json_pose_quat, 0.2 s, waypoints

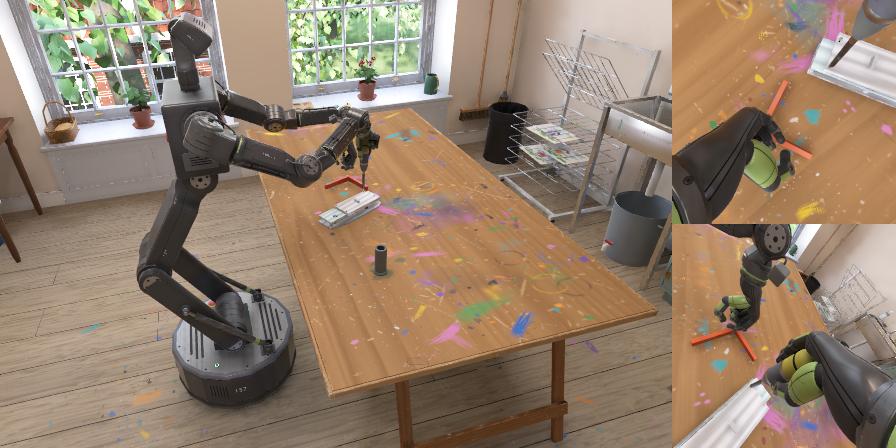R 606 32 201, -1 4 -100, 64 77 2, 26, tips 16 28 123, 25 68 125, 6 69 125, -10 43 56, -22 42 51. L 548 198 83, -67 -14 -73, -74 23 63, 3, tips 18 -34 106, 18 -60 108, 7 -44 74, -10 -40 66, -21 -39 60. Base. Camera 92 -1551 980, 20 81 -55, 96 -26 -3
{"right": {"position": [0.606, 0.032, 0.201], "rotation": [0.010, -0.339, -0.941, -0.016], "gripper": 0.026, "thumb": [0.016, 0.028, 0.123], "index": [0.025, 0.068, 0.125], "middle": [0.006, 0.069, 0.125], "ring": [-0.010, 0.043, 0.056], "little": [-0.022, 0.042, 0.051]}, "left": {"position": [0.548, 0.198, 0.083], "rotation": [0.327, 0.595, -0.714, -0.172], "gripper": 0.003, "thumb": [0.018, -0.034, 0.106], "index": [0.018, -0.060, 0.108], "middle": [0.007, -0.044, 0.074], "ring": [-0.010, -0.040, 0.066], "little": [-0.021, -0.039, 0.060]}, "base": [0.000, 0.000, 0.000]}

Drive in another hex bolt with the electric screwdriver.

{"right": {"position": [0.608, 0.032, 0.198], "rotation": [0.009, -0.338, -0.941, -0.016], "gripper": 0.011, "thumb": [0.018, 0.053, 0.114], "index": [0.022, 0.055, 0.121], "middle": [0.005, 0.056, 0.121], "little": [-0.021, 0.042, 0.051]}, "left": {"rotation": [0.326, 0.595, -0.714, -0.172], "middle": [0.006, -0.044, 0.073]}}
